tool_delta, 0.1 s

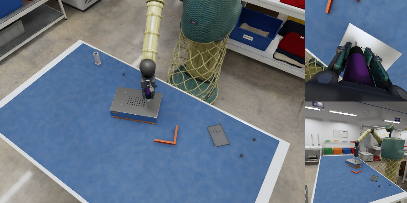R -34 1131 880, -1 100 0, -100 -1 0, 34. Base. Camera 2132, -1 81 59, 100 1 0

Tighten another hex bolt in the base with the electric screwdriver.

R500500499500500500490 B500500500
